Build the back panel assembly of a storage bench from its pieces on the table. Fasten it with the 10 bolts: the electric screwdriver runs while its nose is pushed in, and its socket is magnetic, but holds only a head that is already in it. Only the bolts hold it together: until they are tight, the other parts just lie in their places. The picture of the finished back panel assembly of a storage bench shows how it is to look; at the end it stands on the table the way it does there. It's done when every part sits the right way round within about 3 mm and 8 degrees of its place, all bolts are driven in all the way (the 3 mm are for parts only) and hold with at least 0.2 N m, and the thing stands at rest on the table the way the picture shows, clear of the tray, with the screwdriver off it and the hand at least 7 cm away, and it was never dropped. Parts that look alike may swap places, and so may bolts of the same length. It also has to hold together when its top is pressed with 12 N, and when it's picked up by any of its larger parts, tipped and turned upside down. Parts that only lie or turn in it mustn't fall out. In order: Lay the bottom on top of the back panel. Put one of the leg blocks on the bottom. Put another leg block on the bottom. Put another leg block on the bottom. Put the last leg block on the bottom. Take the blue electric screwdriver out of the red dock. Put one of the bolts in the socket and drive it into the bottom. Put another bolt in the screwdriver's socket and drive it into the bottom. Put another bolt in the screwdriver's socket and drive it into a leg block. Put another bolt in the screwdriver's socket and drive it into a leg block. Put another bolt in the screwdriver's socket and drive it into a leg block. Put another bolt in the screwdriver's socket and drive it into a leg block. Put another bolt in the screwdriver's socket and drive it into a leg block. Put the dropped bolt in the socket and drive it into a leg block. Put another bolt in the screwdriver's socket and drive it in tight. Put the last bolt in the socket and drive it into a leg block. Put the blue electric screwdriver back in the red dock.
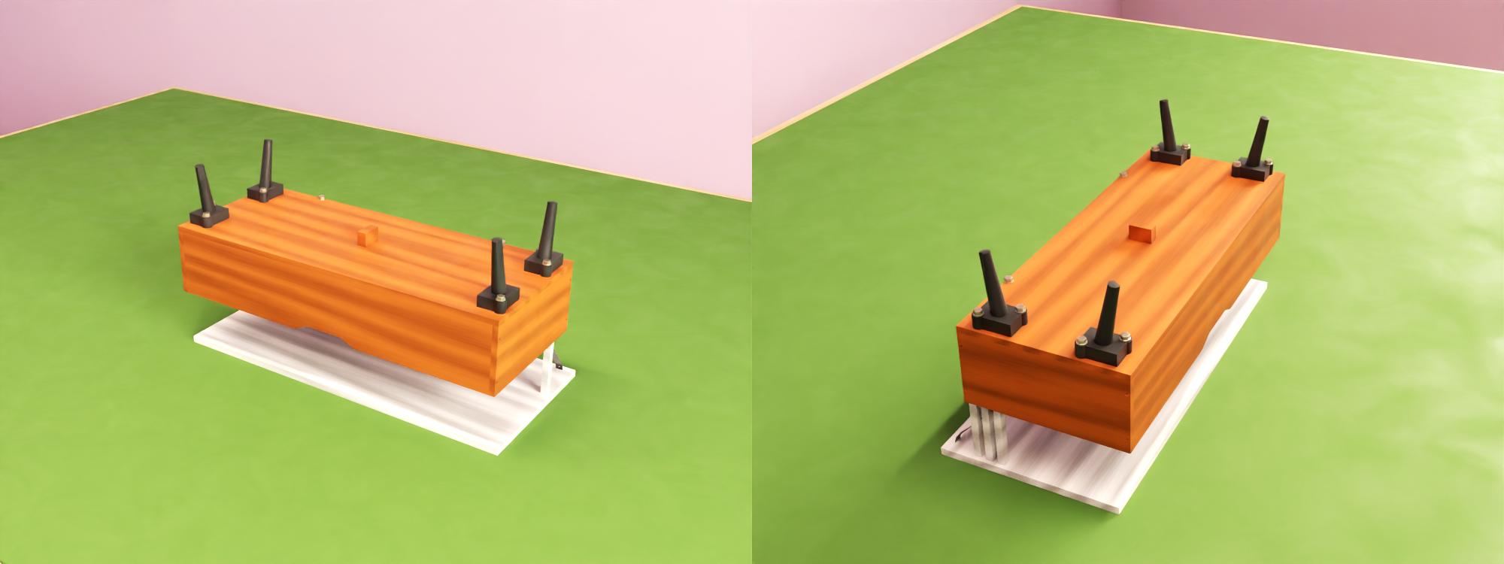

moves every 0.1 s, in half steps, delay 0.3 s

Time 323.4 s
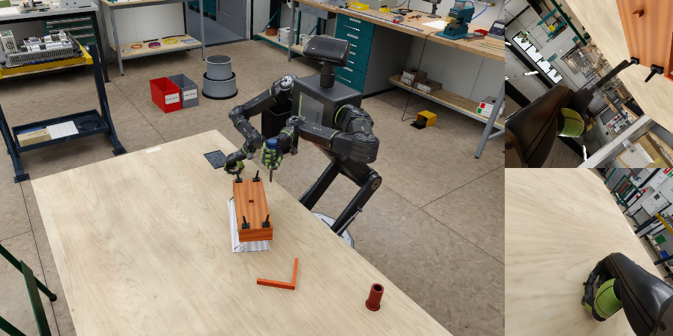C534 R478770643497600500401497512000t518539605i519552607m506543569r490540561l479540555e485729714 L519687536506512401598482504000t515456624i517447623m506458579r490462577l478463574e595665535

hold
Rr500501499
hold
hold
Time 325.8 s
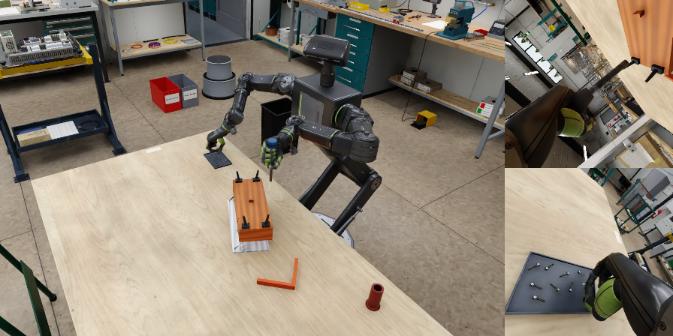C534 R452765683497600500401497487000t518539606i519552608m506545563r490543556l478542551e493698759 L519686536506512401598482504000t515456624i517447623m506458579r490462577l478463574e594665535

R503500501t500502499i500498498
Rt500501500i500499500
Rt500498500i500502500
Rt500495500i499504500
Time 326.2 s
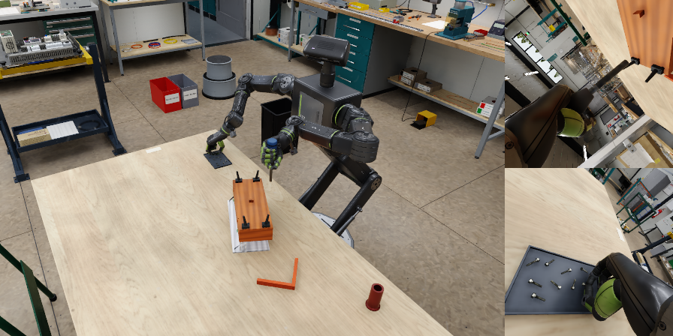C534 R452769683497600500401497487000t518539606i519552608m506545563r490543556l478542551e494700759 L519687536506512401598482504000t515456624i517447623m506458579r490462577l478463574e594665535

Rt500494501i499505500
Rt500497500i499506500m500498503r500500503l501498502
Rm500499504r500499504l501498503
Rm500499507r500497504l501498506
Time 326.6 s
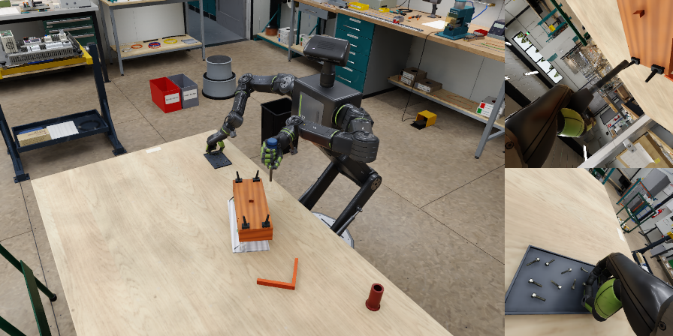C534 R452769683497600500401497487000t517537606i519554608m506545563r490543556l478542551e494700759 L519686536506512401598482504000t515456624i517447623m506458579r490462577l478463574e594665535

Rm500498505r500498505l500499505
Rm500498504r500499505l500499503
Rm500499503l500500502
Rl500500502
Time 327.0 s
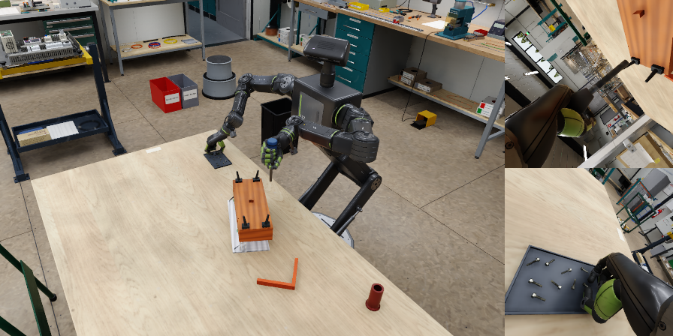C534 R452769683497600500401497487002t517535606i518559608m506544569r490540560l479540555e494700759 L519686536506512401598482504000t515456624i517447623m506458579r490462577l478463574e594665535

Rr500500502
Rm500501502
hold
hold
Rm500501501
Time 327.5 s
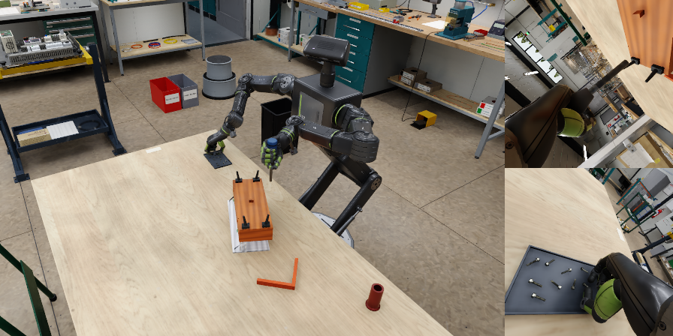C534 R452769683497600500401497487001t517535606i518560608m506542573r490540566l479539559e494700759 L519686536506512401598482504000t515456624i517447623m506458579r490462577l478463574e594665535

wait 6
R502496499
R500482500
R500464500500498500500
R503446501
R503432501499496498500
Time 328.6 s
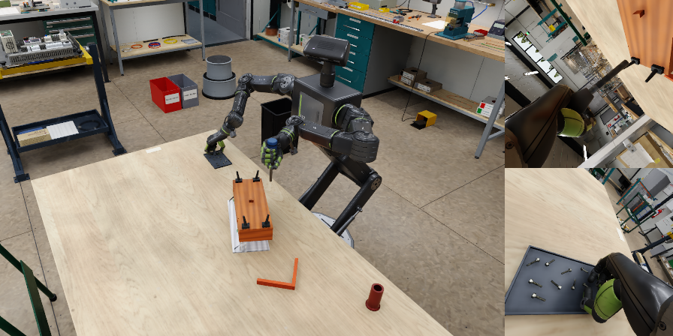C534 R452768683497600500401497487002t517535606i518560608m506543574r490540566l479539559e494700759 L519686536506512401598482504000t515456624i517447623m506458579r490462577l478463574e594665535

R503420505501494497500
R501412506501492497500
R500418504501492497500
R500432504501494497500
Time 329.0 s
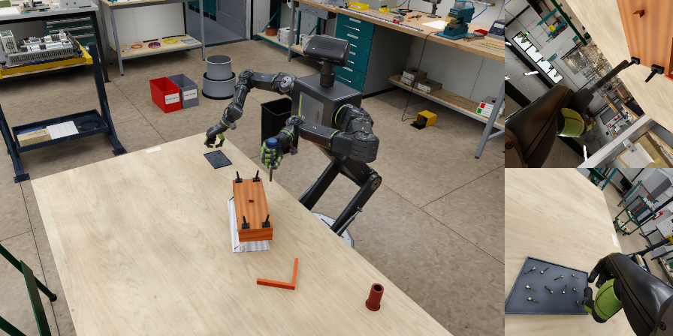C534 R452753684498600500401498484002t517535606i518560608m506543574r490540566l479539559e494693762 L519686536506512401598482504000t515456624i517447623m506458579r490462577l478463574e594665535

R500450504501494497500
R502466503
R502482503500498500500
hold
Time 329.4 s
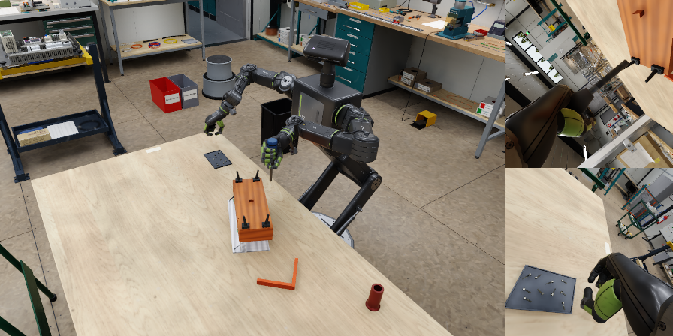C534 R452739684499600501402500480002t517535606i518560608m506543574r490540566l479539559e496688764 L519686536506512401598482504000t515456624i517447623m506458579r490462577l478463574e594665535

hold
hold
hold
hold
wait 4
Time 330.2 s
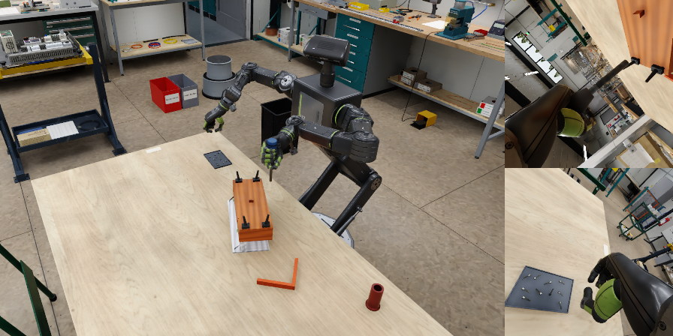C534 R452737685500600501402500478002t517535606i518560608m506543574r490540566l479539559e496686765 L519686536506512401598482504000t515456624i517447623m506458579r490462577l478463574e594665535

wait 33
R503498501
R503510498500506500500
R502526496498514501500
R501546497499522503500
R501560497500526504500
R501562497500524504500e484536477
R501556497499520503500
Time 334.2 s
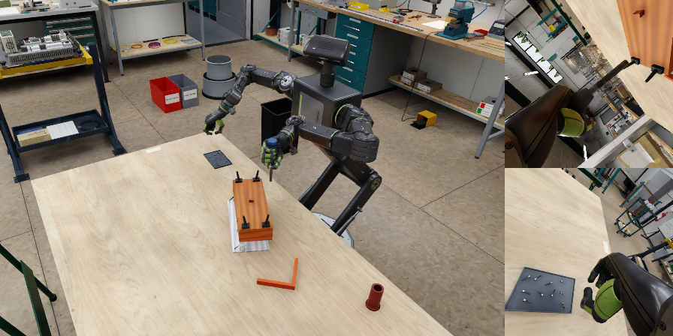C534 R452741684499600500401499485002t517535606i518560608m506543574r490540566l479539559e495688763 L519686536506512401598482504000t515456624i517447623m506458579r490462577l478463574e594665535

R501542497499514503500
R504532500
R504516500
hold
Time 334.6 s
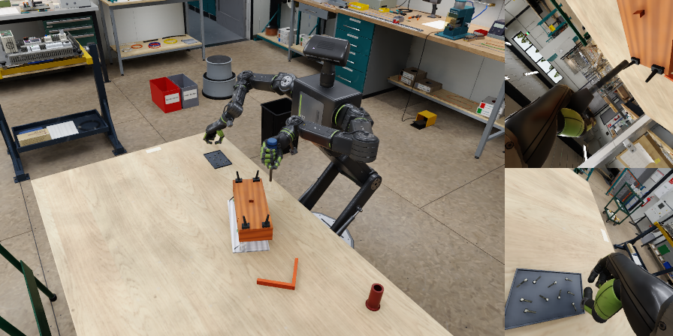C534 R451754684497600500400497502002t517535606i518560608m506543574r490540566l479539559e492696759 L519686536506512401598482504000t515456624i517447623m506458579r490462577l478463574e594665535

hold
hold
hold
hold
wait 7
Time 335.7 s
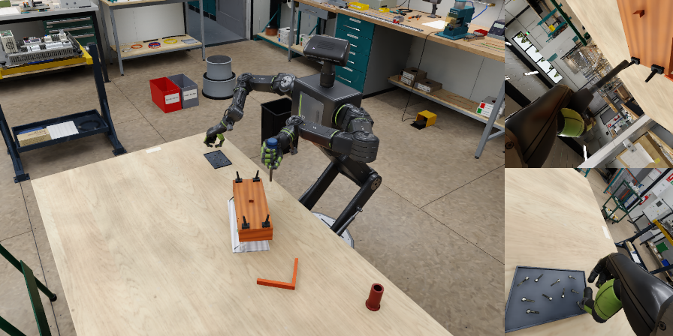C534 R451758684497600500400497503002t517535606i518560608m506543574r490540566l479539559e492698758 L519686536506512401598482504000t515456624i517447623m506458579r490462577l478463574e594665535

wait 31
R503500501
R503508501500496500500
R504516502500490500500
R505522501500486500500
R504526500501484502500
R504526500500484500500
R504524500500488500500
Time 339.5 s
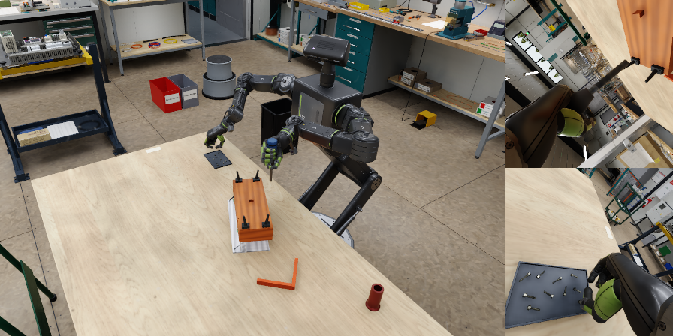C534 R452760684497600500400497498002t517535606i518560608m506543574r490540566l479539559e492698758 L519686536506512401598482504000t515456624i517447623m506458579r490462577l478463574e594665535

R503520501
R502516499
hold
hold
